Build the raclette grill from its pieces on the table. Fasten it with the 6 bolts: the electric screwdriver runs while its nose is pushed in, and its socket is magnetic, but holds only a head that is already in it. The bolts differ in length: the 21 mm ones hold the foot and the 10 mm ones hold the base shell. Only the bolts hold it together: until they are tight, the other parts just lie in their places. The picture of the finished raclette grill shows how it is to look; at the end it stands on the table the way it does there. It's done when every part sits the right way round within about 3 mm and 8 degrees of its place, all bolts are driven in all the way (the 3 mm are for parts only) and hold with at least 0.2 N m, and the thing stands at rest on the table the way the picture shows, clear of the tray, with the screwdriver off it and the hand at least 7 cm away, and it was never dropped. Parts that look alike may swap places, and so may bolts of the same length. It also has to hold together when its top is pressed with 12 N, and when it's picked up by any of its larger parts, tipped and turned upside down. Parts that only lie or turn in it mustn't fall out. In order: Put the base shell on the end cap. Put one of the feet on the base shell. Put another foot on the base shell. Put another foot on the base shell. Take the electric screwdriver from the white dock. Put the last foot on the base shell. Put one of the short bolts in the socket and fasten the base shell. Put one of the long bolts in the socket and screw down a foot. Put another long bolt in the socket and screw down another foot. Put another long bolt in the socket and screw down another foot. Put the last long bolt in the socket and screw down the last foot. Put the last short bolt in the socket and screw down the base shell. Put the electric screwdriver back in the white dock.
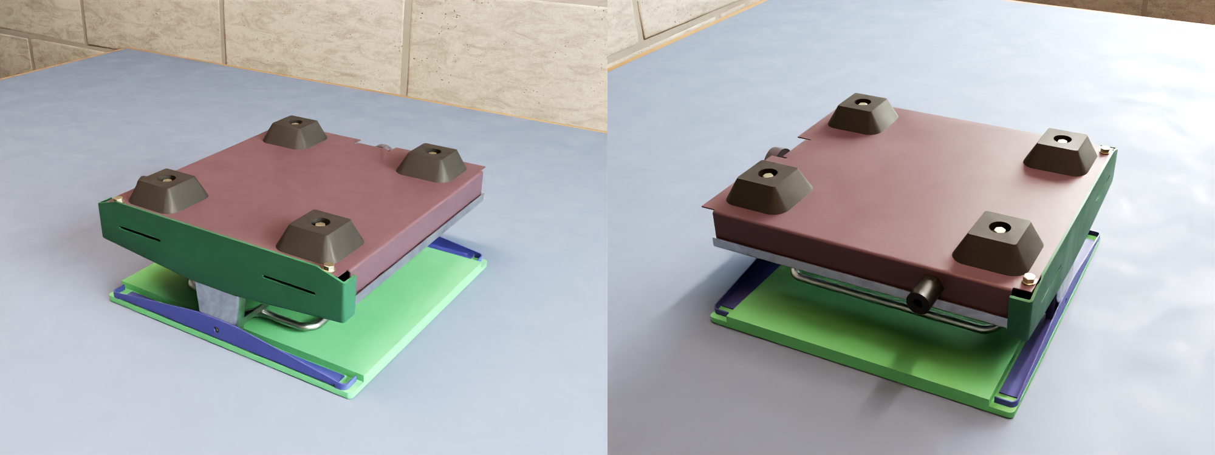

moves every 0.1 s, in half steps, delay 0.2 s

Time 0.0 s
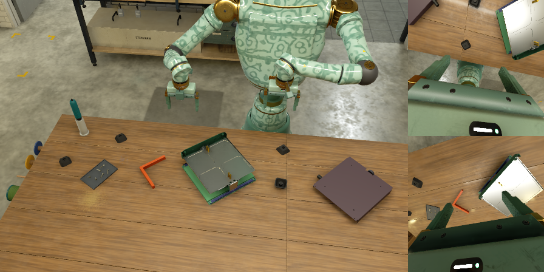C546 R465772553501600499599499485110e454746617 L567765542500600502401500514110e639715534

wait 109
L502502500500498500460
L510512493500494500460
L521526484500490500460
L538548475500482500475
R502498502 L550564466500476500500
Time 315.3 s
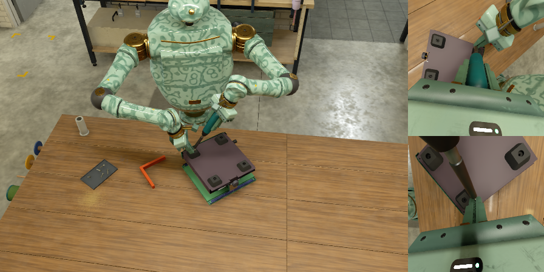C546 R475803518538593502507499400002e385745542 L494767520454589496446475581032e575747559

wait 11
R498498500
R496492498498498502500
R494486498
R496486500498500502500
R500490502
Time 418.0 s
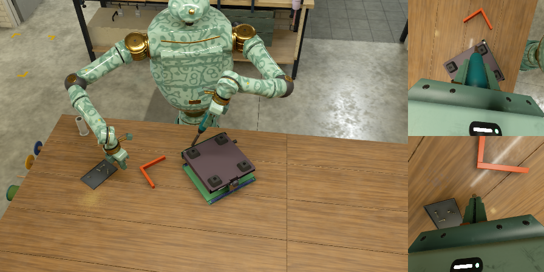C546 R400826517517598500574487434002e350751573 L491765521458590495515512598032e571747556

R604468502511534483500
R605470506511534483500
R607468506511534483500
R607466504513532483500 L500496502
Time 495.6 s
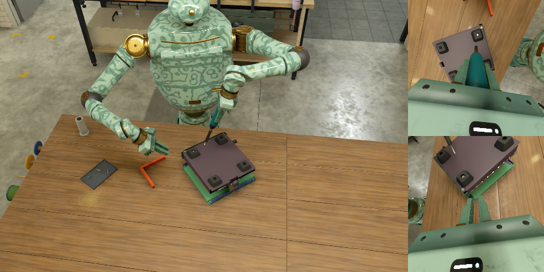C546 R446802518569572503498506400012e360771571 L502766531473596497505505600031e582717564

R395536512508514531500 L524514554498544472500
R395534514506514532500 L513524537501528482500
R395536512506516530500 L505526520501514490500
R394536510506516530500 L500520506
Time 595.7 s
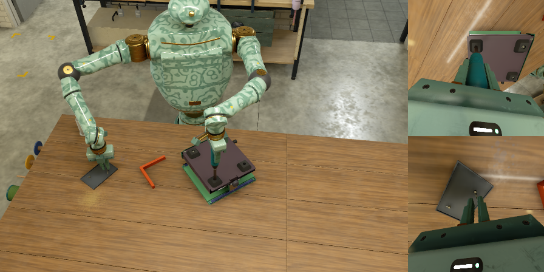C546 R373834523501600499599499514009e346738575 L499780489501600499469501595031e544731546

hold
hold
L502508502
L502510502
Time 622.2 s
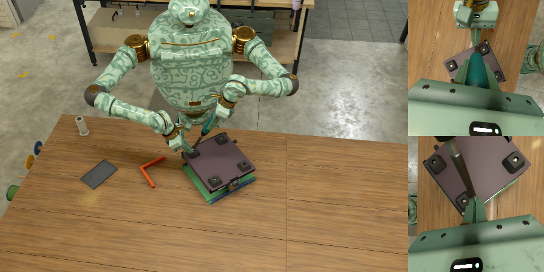C546 R474801518551586502507498400002e379742544 L493767519454589494511512599031e575746558

R496492500
R496492500
R500496500501500488500
R506500502502498472500
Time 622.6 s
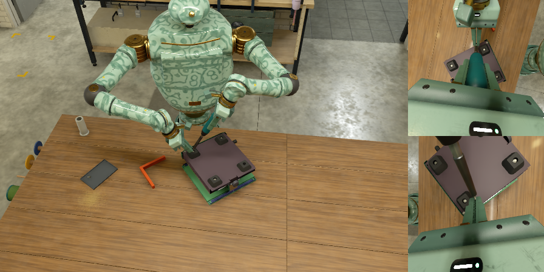C546 R474800518550586502507498400002e379741544 L493766519454589494511513599031e575746558

R506502502501500464500
R506500500501500460500
R508500501503500460500
R508500501503500462500 L500500504500502500500
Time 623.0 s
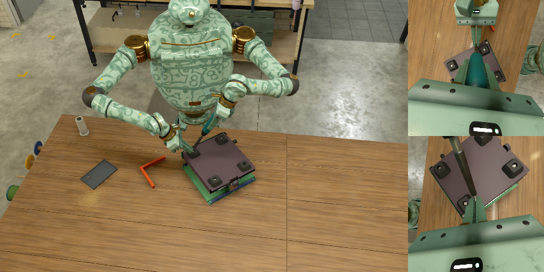C546 R475800518563578503507498400002e374747547 L493766519454588494511513599031e576746558

R506498500502500472500 L500500502490524499500
L500500502474552498500
R500496502 L500500502464572497500
R500496502 L500500504462578495500
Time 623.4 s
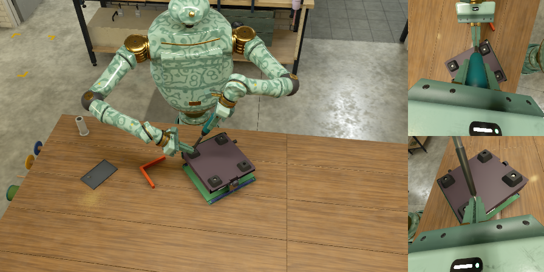C546 R476800518581559505507498400002e370758553 L493766519454588493517516597031e575747558

L500500504462576495500
L500502504462576495500e480528496
L500502502465572495500
L500500502469566494500
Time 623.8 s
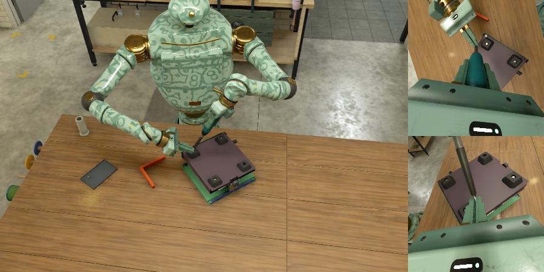C546 R476800518581558505507498400002e370758553 L493766519453588492562540568031e573752557

L500500504480544496500
L498500504492518497500
hold
hold
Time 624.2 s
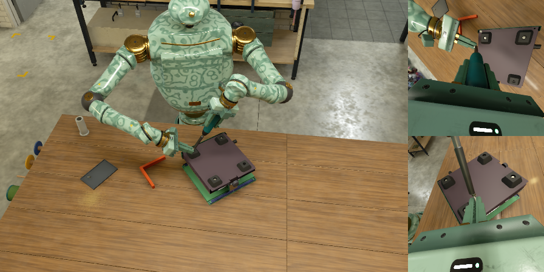C546 R476800517581558504507498400002e370758553 L493766519452588494584548525031e570756557

hold
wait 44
R500500502
R498502500
R496504500
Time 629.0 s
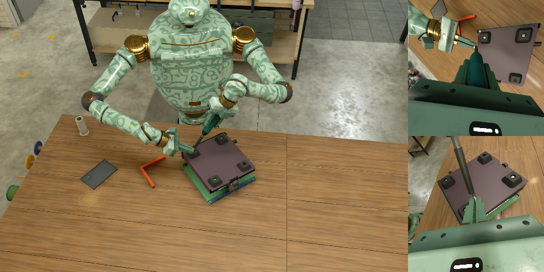C546 R476800518581558504507498400002e370758553 L493766519453588494585547523031e570756557

R494508500500500502500
R496510502499500514500
R498506502498500530500
R496500502497500542500
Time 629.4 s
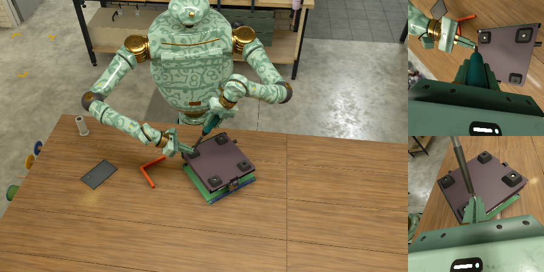C546 R475801517581558505507498400002e369759554 L493766519453588494585547523031e570756557

R494498504496500548500e537426459
R494496504495502542500
R496496502496502530500
R498498502499500516500
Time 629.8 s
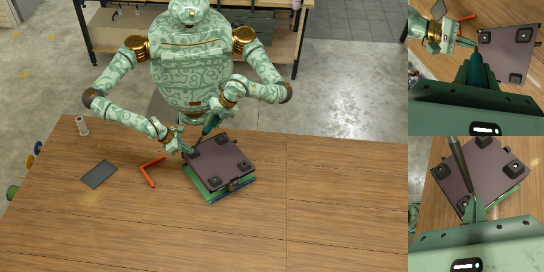C546 R475802518563578503507498400002e374748547 L493766519453588494585547523031e570756557

hold
hold
hold
hold
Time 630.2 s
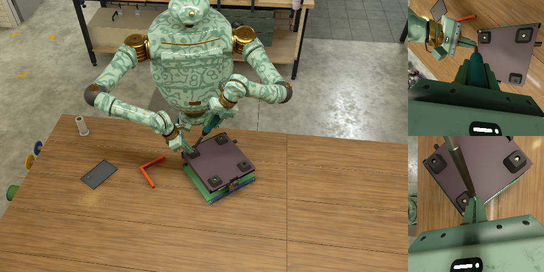C546 R474802518551586502507498400002e379742544 L493766519453588494585547523031e570756557

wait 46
R500498502
R504496502
R506494504
R506494502
R504492502
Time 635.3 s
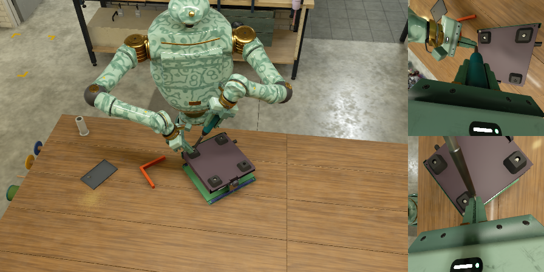C546 R475802518551586502507498400002e379742544 L493766519453588494585547523031e570756557

R504492502
R502492502
R498494500
R496494500
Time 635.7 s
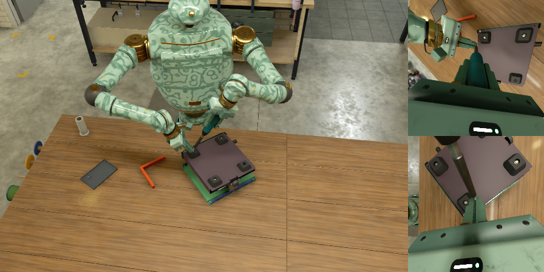C546 R476801518551586502507498400002e379741543 L493766519453588494585547523031e570756557

R494492500 L500498502
R496494502499500492500
R502500502500500478500
R506502502501500466500
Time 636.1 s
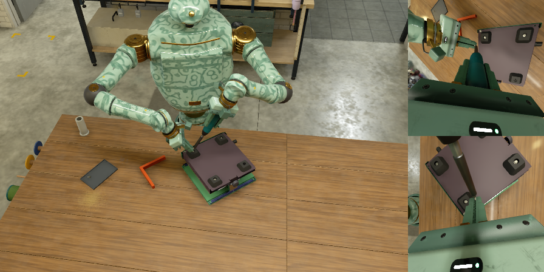C546 R475800518551586502507498400002e379741544 L493766519452588493585548523031e570756557

R508502499503500462500
R508502501503500462500
R508500503503500462500
R506498502502500470500 L500500502508484501500
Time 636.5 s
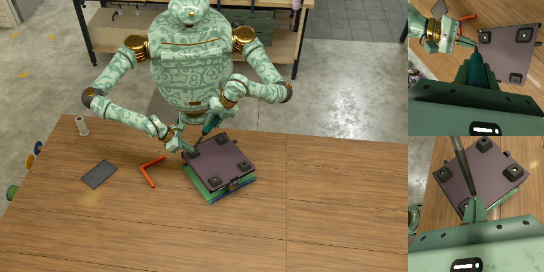C546 R476800518570571503507498400002e373749548 L493766519453588493585548523031e570756557

L500500502524456502500
R504496502500500496500 L500500502536434503500
L500500502540426503500e512480501
L500498502540426505500
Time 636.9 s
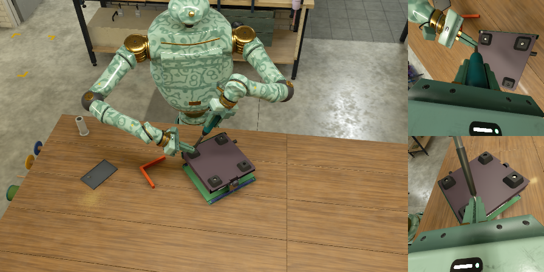C546 R477800518581558504506498400002e370758553 L494766519453588493577545546031e571754557

L500498502538426505500
R500496502 L500498504536430505500
L500498506534436503500
L500498504526454502500
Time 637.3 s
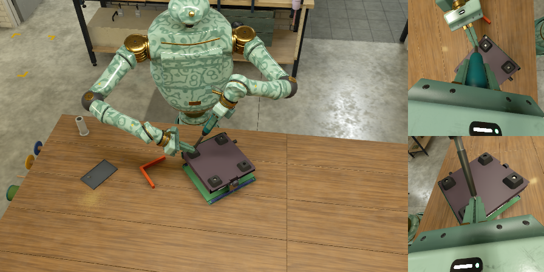C546 R477800518581558504506498400002e370758553 L494766519454588494538526589031e574749558

L500498502512478501500
hold
hold
hold
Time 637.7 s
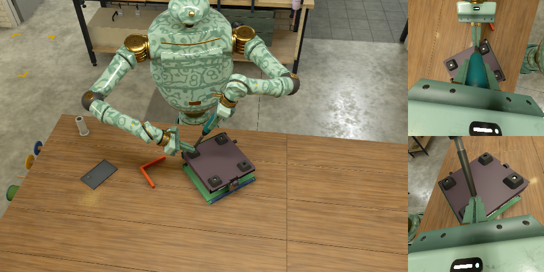C546 R477800518581558504507498400002e370758553 L494766519454589494511512599031e576746558

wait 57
R500498502500500500515
R500498502500500500512
hold
R500500502
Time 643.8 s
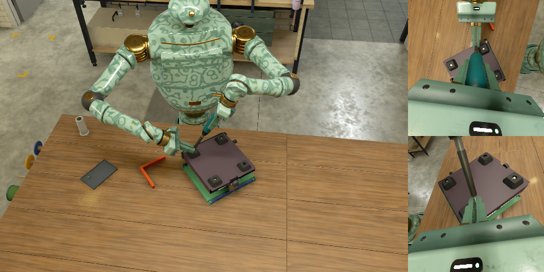C546 R477800518581558504506498400017e370758553 L494766520454589494511512599031e576746558

hold
hold
R488496499 L502496502
R464488495 L506496504
R435486495500500502500 L518494503500500498500
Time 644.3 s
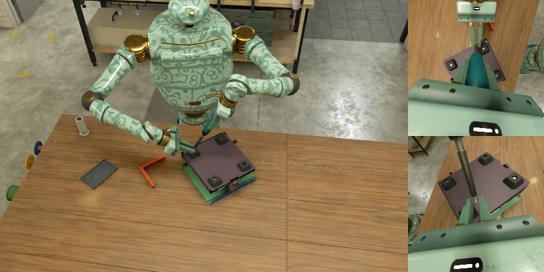C546 R477800519581558504507498400014e370758553 L494767520454589494511512599031e576746558

R412492499501500508500 L538492497502500494500
R398504502501502516500 L563492487501500482500
R390518500502502524500 L586498472502502468500
R388530498502502528500 L601502460503502458500
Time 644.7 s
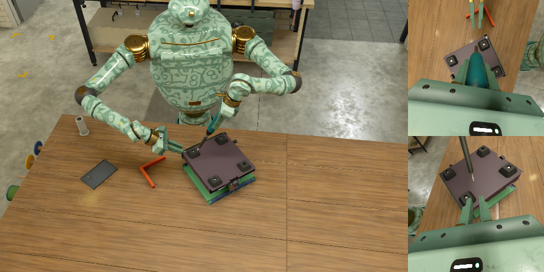C546 R462798517579562504506499400014e362755558 L500766519457590495512511599031e578745559

R385536497502502528500 L609504454505502454500
R386536499502504528500 L601510458503502456500
R386534501502504530500 L584520468501502464500e496488496
R386532499502504530500e476474526 L559524482500502476500
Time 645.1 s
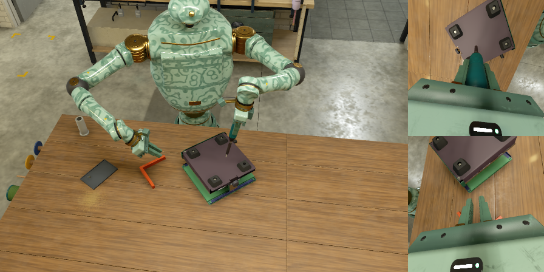C546 R438804517566575503504500400014e353749566 L522767511486599498516504599031e580735560

R386532499502504530500 L531524492
R386532501500504530500 L512516497500500496500
R386534502500504530500
R384532503500504530500
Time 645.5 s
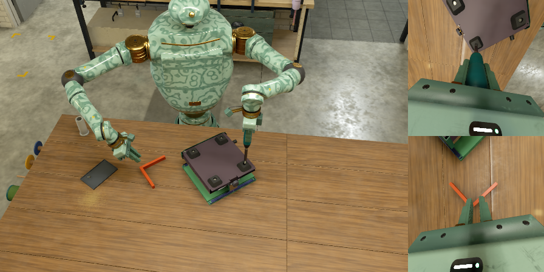C546 R414812516549587502500502400014e348744572 L532772507500600499517501598031e580734559

R380528503500504530500
R380526503500504530500
R380526501498504530500
R380530499498506530500
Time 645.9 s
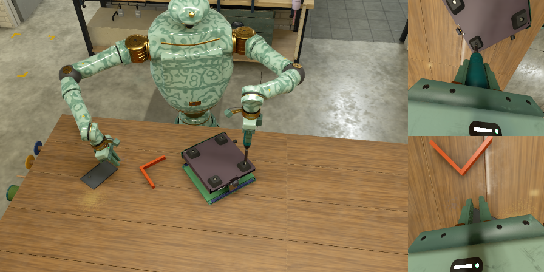C546 R390818517530595501497502400014e344742578 L532773507501600499517501598031e580735559

R377532497498506530500
R381534497500504528500
R398540498500504524500
R430540499497502518500e505504490
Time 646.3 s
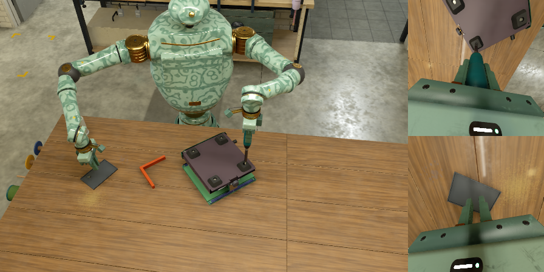C546 R364825516510599499493500400014e343742581 L532773507501600499517501598031e580735559

R464536501499502512500
R490524501
hold
hold
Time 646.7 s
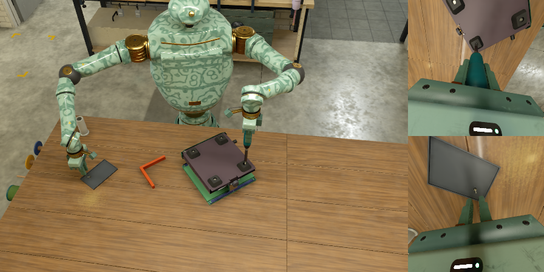C546 R352833516500600499491499400014e344743580 L532773507501600499517501598031e580735559

R500498500
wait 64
L498498502
L494500502
L492502505
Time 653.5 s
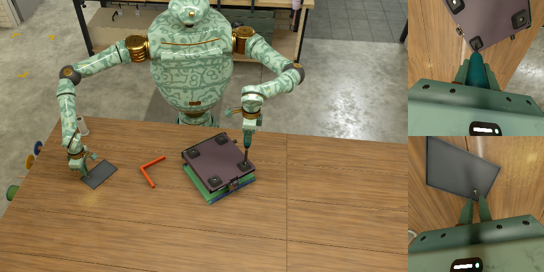C546 R352834516499600499491499400014e344744579 L532773507501600499517501598031e580735559

L494504504
L498504502
hold
L500498500
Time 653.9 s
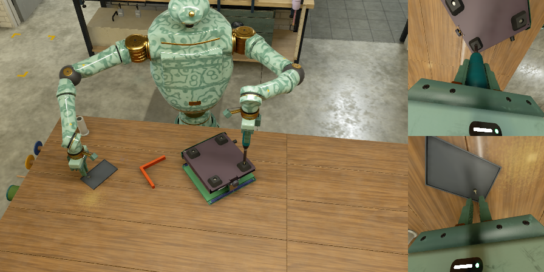C546 R352834516499600499491499400014e344744579 L531774508501600499517501598031e579735559

hold
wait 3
L500498502
L500500504
hold
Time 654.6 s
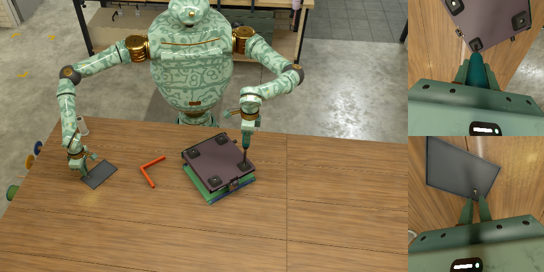C546 R352834516499600499491499400014e344744579 L531774507501600499517501598031e579736559

hold
hold
hold
hold
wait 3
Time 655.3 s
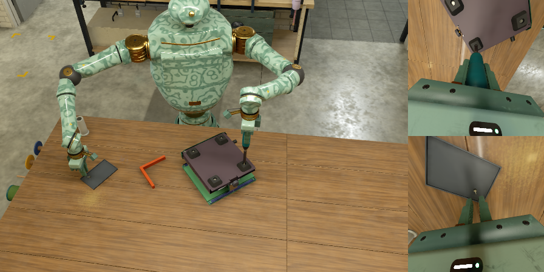C546 R352834516499600499491499400014e344744579 L531775508501600499517501598031e579736559

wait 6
L500498502
L500502500
L502506500
L502508500
L502506502
L500502502
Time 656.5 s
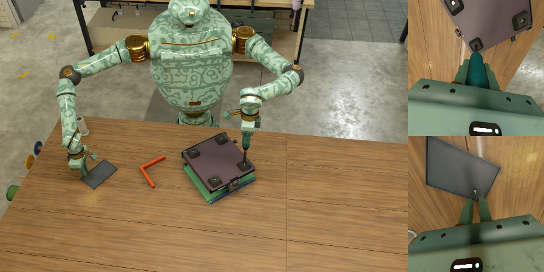C546 R352834516499600499491499400014e344744579 L531776507501600499517501598031e579737559

L500500502
hold
hold
hold
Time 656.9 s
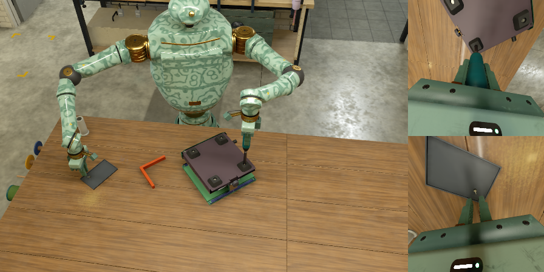C546 R352834516499600499491499400014e344744579 L531777507501600499517501598031e580737559

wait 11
L500498500
L502500498
L500502498
L496502500
L496502502
L496502506
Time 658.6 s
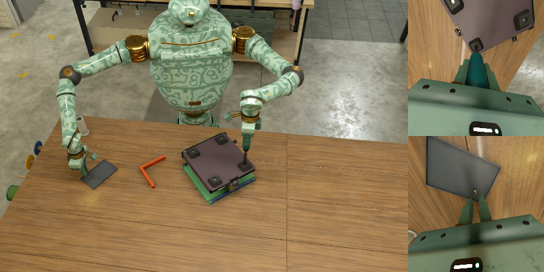C546 R352834516499600499491499400014e344744579 L531778507501600499517501598031e579738559

L501502508
L504502506
L506502502
L506502500
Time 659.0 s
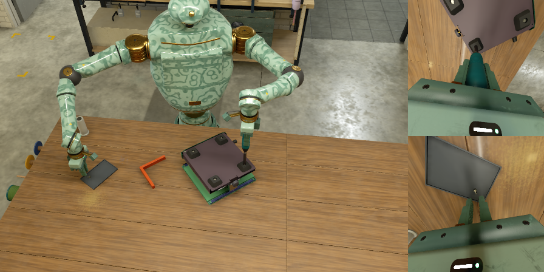C546 R352834516499600499491499400014e344744579 L531778508501600498517502598031e580738559

L504502498
L500502498
L498502498
L496500500
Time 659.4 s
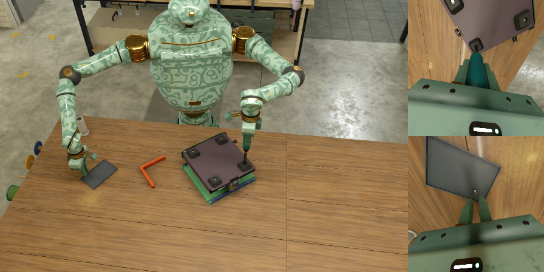C546 R352834516499600499491499400014e344744579 L532778507500600498517502598031e580738560

L498500502
L500502504
hold
L502500502
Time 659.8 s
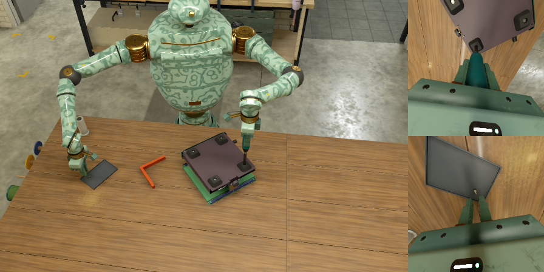C546 R352834516499600499491499400014e344744579 L531778507501600499517501598031e579738559

hold
hold
hold
hold
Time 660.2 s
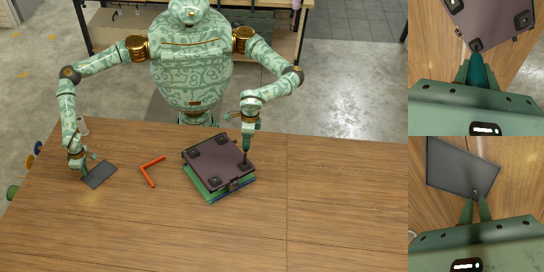C546 R352834516499600499491499400014e344744579 L531778507500600498517501598031e580738560

Le504460502
hold
hold
L500502502
hold
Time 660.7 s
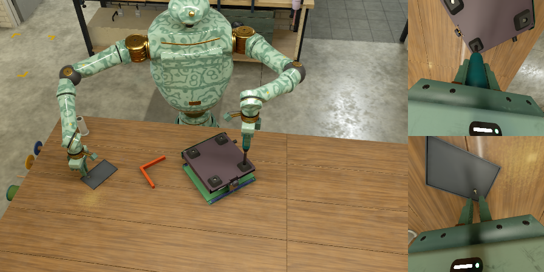C546 R352834516499600499491499400014e344744579 L531778507500600499517501598031e580733560

hold
L500500502
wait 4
L500502502
L500506502
hold
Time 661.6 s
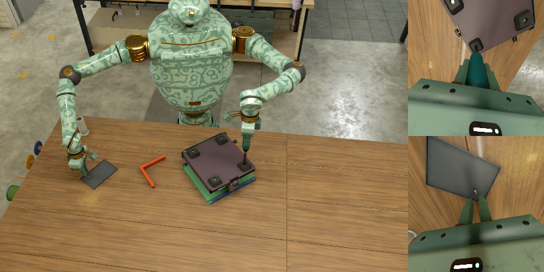C546 R352834516499600499491499400014e344744579 L531778507501600498517502598031e581733560

L502506500
L502506500
L500506502
L500506502
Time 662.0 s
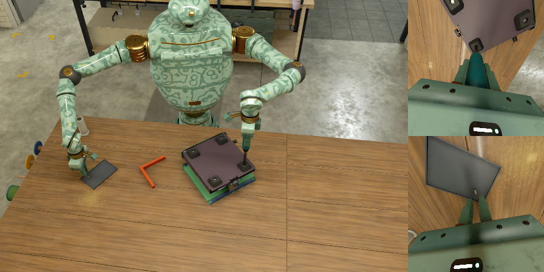C546 R352834516499600499491499400014e344744579 L531779507500600498517501598031e581734560

L500508502
hold
hold
hold
